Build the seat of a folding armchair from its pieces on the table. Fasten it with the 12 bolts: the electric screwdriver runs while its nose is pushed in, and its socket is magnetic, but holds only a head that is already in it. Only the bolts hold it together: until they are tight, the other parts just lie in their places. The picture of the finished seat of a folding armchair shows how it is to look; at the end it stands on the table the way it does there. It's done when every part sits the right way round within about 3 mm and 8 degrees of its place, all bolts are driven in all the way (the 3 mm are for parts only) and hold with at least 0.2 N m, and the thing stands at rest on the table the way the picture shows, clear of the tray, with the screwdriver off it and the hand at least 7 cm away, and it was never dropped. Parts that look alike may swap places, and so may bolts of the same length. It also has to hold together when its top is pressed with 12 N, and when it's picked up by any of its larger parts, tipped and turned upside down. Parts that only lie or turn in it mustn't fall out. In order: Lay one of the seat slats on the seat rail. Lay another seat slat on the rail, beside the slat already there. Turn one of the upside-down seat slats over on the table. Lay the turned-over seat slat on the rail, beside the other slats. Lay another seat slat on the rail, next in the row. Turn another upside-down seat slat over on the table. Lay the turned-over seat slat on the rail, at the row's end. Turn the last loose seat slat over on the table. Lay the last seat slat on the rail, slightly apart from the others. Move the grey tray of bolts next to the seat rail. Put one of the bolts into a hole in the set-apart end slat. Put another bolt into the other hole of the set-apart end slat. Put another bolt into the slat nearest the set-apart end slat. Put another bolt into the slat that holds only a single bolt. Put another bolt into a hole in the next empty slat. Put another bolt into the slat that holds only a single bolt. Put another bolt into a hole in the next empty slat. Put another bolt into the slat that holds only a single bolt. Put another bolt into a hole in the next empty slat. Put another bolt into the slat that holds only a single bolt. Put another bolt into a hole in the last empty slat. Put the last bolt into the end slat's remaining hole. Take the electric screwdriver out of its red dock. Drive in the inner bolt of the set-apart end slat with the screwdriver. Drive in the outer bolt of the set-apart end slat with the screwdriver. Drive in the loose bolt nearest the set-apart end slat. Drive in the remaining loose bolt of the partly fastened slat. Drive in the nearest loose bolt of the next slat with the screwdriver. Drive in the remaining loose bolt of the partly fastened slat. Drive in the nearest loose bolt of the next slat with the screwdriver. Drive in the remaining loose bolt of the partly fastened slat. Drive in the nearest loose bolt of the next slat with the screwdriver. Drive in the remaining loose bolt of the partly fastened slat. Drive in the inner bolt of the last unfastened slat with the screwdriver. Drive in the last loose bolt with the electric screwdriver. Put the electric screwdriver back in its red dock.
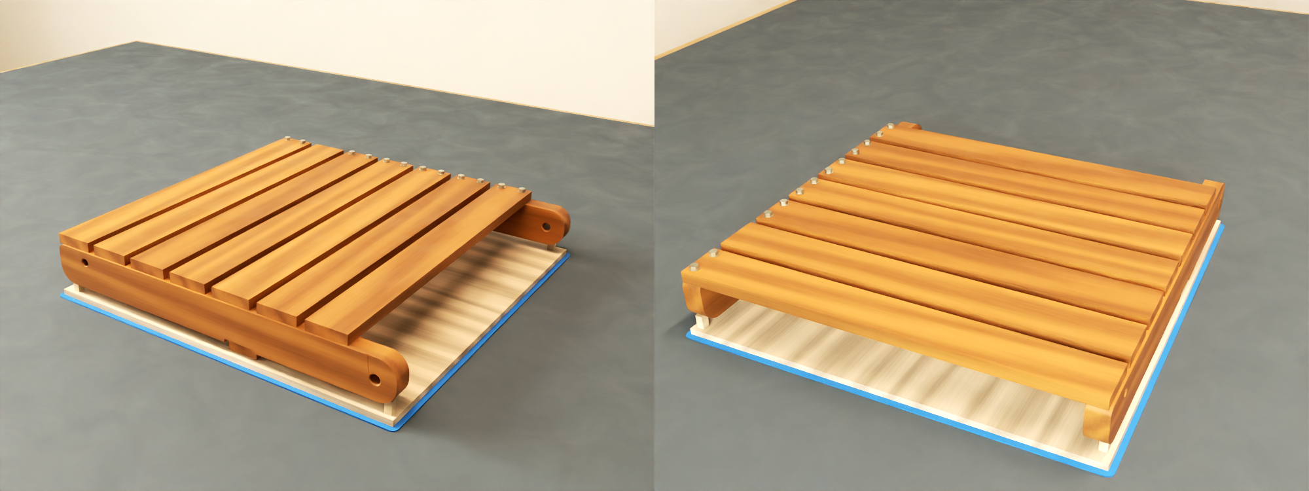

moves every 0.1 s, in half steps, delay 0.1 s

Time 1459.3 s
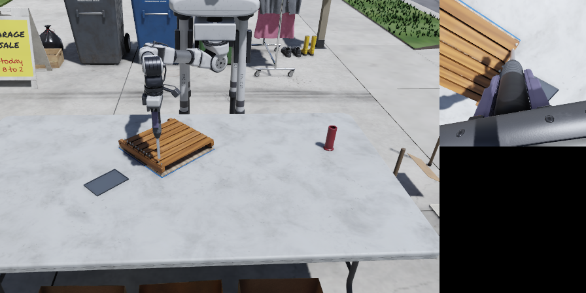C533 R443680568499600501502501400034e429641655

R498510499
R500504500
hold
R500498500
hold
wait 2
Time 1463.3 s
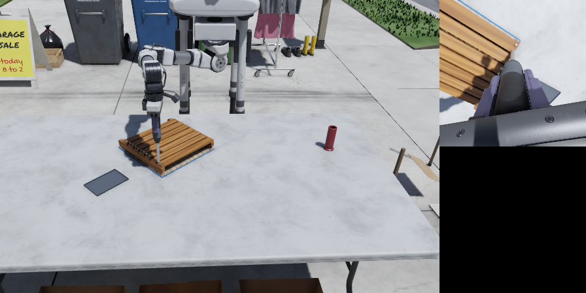C533 R443685568499600500503500400034e428644655

hold
R501508498
hold
hold
R500508500
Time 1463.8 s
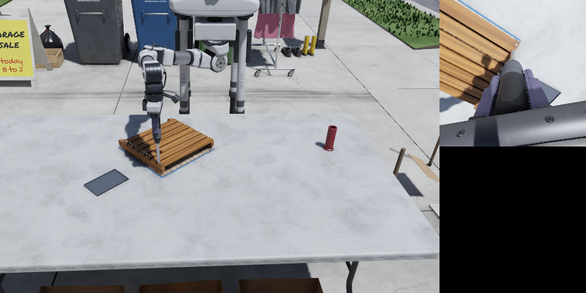C533 R443685568499600501503501400034e429644655

hold
hold
hold
hold
R499508497
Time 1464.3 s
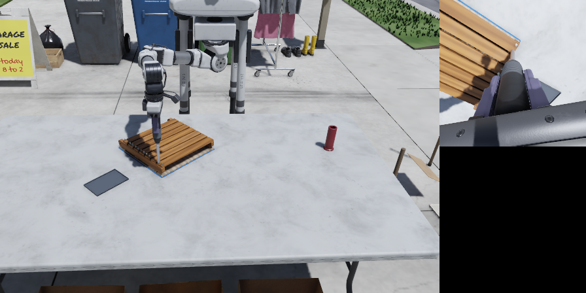C533 R443685568499600500503500400034e428644655

hold
R500508500
R500508500
hold
hold
